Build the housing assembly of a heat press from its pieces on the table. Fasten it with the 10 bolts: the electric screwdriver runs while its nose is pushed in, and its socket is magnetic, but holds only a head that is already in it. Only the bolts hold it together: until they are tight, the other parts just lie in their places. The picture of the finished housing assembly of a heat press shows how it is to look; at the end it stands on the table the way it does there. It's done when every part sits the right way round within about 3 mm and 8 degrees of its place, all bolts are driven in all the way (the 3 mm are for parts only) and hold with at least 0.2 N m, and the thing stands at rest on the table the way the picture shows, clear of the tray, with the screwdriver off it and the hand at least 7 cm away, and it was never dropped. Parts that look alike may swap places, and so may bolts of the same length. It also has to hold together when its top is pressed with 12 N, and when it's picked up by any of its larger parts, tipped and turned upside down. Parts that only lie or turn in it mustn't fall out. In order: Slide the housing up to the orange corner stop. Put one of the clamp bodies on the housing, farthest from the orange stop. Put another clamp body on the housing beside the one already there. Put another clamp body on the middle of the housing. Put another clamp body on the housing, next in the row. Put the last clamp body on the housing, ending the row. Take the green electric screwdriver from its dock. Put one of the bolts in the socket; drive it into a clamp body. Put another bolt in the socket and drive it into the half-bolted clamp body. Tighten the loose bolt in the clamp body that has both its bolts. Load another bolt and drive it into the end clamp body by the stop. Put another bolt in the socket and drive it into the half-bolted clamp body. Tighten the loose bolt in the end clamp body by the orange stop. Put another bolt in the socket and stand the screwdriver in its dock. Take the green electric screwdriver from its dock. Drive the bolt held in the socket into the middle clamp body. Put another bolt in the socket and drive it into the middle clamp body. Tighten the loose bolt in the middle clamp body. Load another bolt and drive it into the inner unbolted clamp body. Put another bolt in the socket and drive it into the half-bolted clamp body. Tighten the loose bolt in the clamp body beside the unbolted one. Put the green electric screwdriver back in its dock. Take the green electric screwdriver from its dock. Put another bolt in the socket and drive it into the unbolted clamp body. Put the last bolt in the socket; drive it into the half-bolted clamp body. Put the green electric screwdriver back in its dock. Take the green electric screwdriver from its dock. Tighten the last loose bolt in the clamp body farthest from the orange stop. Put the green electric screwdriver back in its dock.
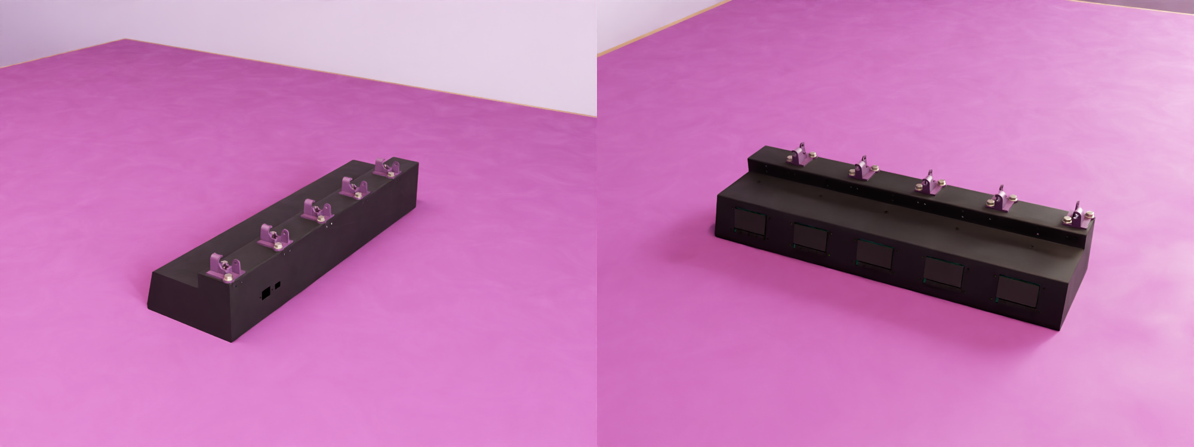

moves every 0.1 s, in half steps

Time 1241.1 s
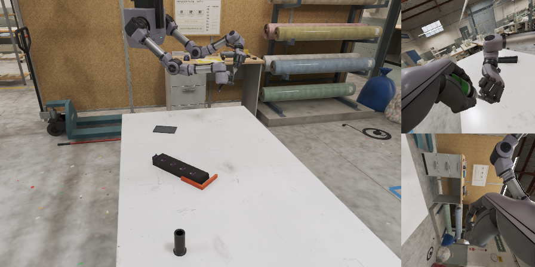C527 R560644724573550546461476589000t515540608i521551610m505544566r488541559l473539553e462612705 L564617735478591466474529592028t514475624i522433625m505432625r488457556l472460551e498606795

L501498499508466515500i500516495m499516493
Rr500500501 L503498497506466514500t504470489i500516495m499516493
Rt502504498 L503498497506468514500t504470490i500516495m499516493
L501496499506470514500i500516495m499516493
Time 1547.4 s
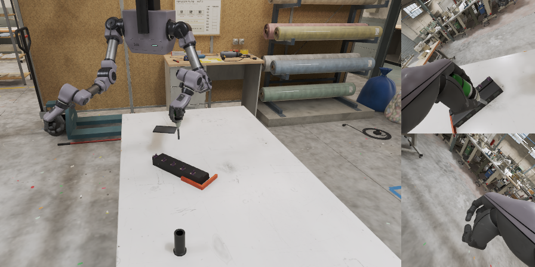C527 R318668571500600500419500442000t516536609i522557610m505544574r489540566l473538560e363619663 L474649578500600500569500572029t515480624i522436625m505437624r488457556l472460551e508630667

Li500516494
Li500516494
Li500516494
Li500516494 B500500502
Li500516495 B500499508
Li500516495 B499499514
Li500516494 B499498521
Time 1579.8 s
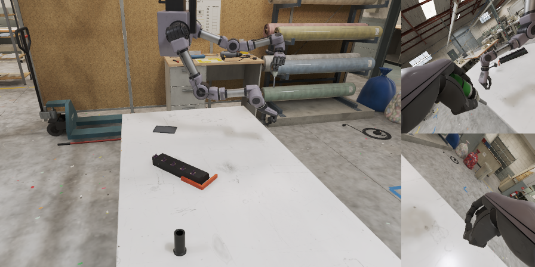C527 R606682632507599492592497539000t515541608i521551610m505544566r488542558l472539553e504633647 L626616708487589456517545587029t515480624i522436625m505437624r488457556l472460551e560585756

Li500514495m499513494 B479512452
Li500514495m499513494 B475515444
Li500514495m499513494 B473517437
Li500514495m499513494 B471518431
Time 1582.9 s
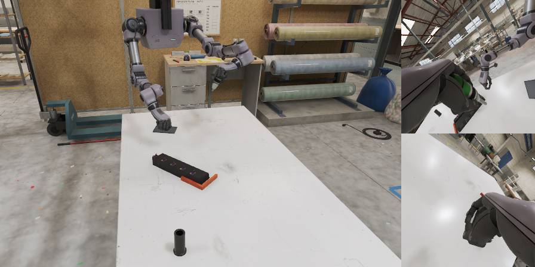C527 R452682608498599490587497450000t516541608i521551610m505545563r488543556l472540551e404633698 L525616637458589484580545539029t515480624i522436625m505437625r488457556l472460551e524585718

Lt503471491i500514495m499513494
Li500514495m499513494
Li500514495m499513494
Lt503470491i500514495
Lt503469491i500514495
Li500514495m499514494
Li500514495
Lt503470491i500514495m499513494
Lt503471491i500513495m499513494
Li500513495m499513494
Li500513495m499513494
Lt503468490i500515495m499514494
R504498501499496499500 Li500515495
R510496504496492496500 Lt503467489i500515495
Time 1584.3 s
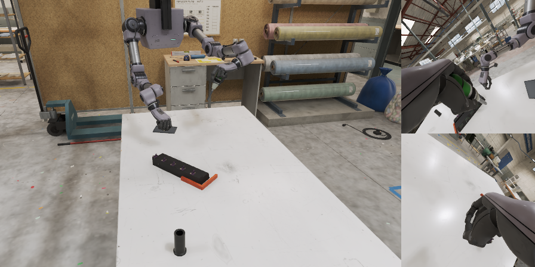C527 R453682608499599489587496452000t516541608i521551610m505545563r488543556l472540551e404633698 L525616637458589484580545539029t515480624i522436625m505437624r488457556l472460551e524585718

R519490509491486495500 Lt503468490i500515495
R526486513488480492500 Li500515495
R532484515487476491500 Lt503469490i500515495
R538482515485472489500 Li500514495
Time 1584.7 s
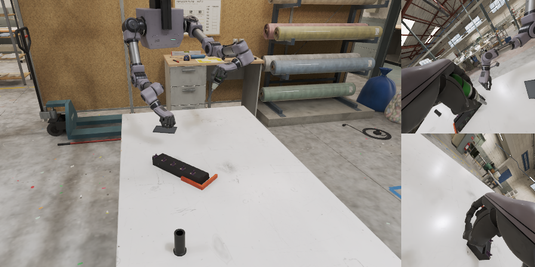C527 R459679611507598480593486467000t516541608i521551610m505545563r488543556l472540551e403634701 L525616637458589484580545539029t515480624i522436625m505437624r488457556l472460551e524585718

R539482516484470488500 Lt503470491i500514495m499513494
R536482517482472490500 Li500514495m499513494
R533482517482470490500 Li500514495m499513494
R535484515484470488500 Lt502471491i500514495m499513494
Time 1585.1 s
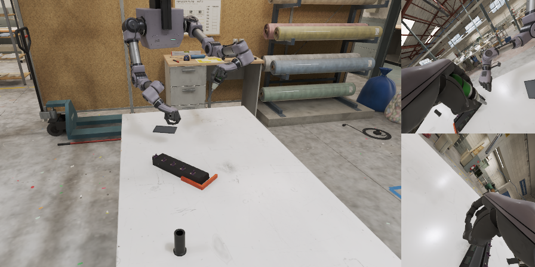C527 R468675614520593471597476491000t516541608i521551610m505545563r488543556l472540551e404634702 L525616637458589484580545539029t515480624i522436625m505437624r488457556l472460551e524585718

R533484514484470488500 Li500514495m499513494
R535484515484470488500 Li500514495m499513494
R536484514484470488500t501505498 Lt503470491i500514495m499513494
R536482514484470488500 Li500514496m499513494
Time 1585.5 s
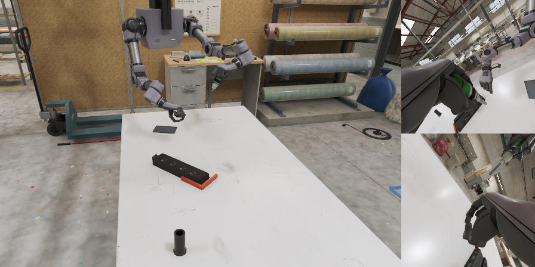C527 R476671617535587465594469516000t516541608i521551610m505545563r488543556l472540551e404634701 L525616637458589484580545539029t515480624i522436625m505437624r488457556l472460551e524585718

R536482514484470488500 Li500514496
R536484514484472488500 Li500514495m499513494
R539484514484470488500 Lt503471491i500513495m499513494
R540484512485470489500 Lt503472492i500513496m499512495
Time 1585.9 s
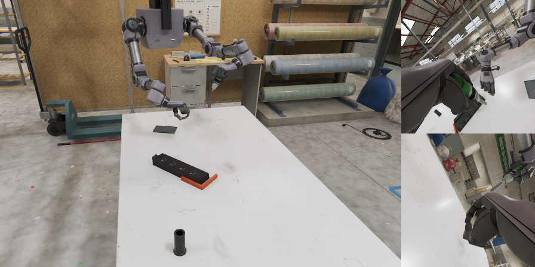C527 R485667620550579464585465540000t516541608i521551610m505545563r488543556l472540551e406632698 L525616637458589484580545539029t515480624i522436625m505437624r488457556l472460551e524585718

R540482509484470488500 Li500513496m499512495
R537484509484470488500 Li500513496
R535486512485472489500 Li500513496
R537484512485472489500 Lt503473492i500513495
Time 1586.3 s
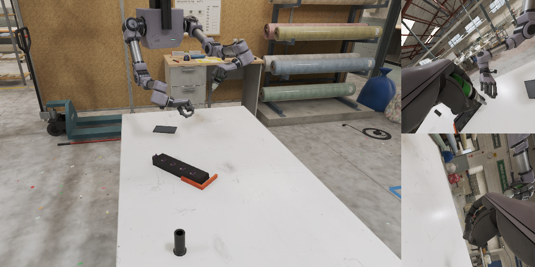C527 R493663623564570467571464561000t516541608i521551610m505545563r488543556l472540551e410629693 L525616637458589484580545539029t515480624i522436625m505436625r488457556l472460551e524585718

R539484514484470488500 Li500512496m499512495
R537484512482470490500 Li500512496m499512495
R535484512482470490500 Lt502472492i500513496
R535484512482470490500 Lt502471491i500513495m499513494
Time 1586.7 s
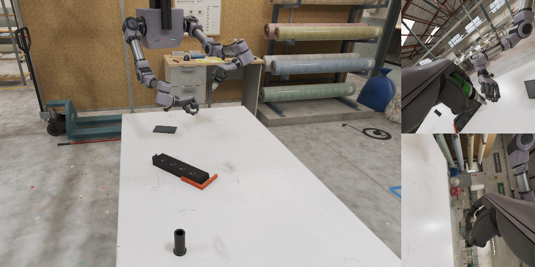C527 R502660626576560475552469580000t516541608i521551610m505545563r488543556l472540551e416623687 L525616637458589484580545539029t515480624i522436625m505436625r488457556l472460551e524585718

R534484510485470489500 Li500513495m499513494
R534482510485472489500 Li500513495m499513494
R533476511487476491500 Lt503470491i500514496
R529472513490482493500 Lt503468490i500515495m499514493
